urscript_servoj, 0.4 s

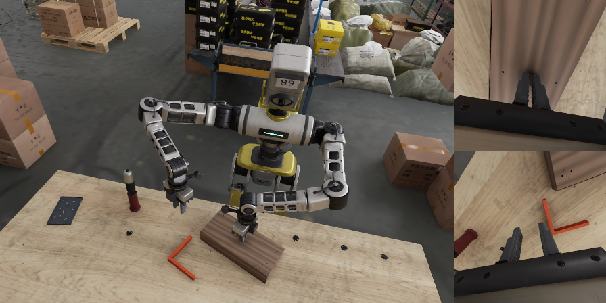R joints 115 65 -121 113 -83 78 -106, 399 -298 172, 0 1 -100, 49 87 1, 30. L joints 85 6 -103 87 -94 76 -30, 402 -41 74, 0 0 -100, -92 39 0, 7. Torso joints 389. Base. Camera 1078 -28 1077, -75 -12 -65, -21 98 7
servoj([2.0130, 1.1302, -2.1143, 1.9672, -1.4517, 1.3696, -1.8545]) # right
rq_move(185) # right
servoj([1.4905, 0.0997, -1.8060, 1.5216, -1.6377, 1.3243, -0.5278]) # left
rq_move(239) # left
set_torso([0.389])
set_base([0.000, 0.000, 0.0000])

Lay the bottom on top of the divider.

servoj([2.0126, 1.1295, -2.1142, 1.9658, -1.4510, 1.3698, -1.8553]) # right
servoj([1.4880, 0.0947, -1.8055, 1.5070, -1.6360, 1.3242, -0.5391]) # left
rq_move(185) # left
set_base([0.000, 0.000, -0.0002])
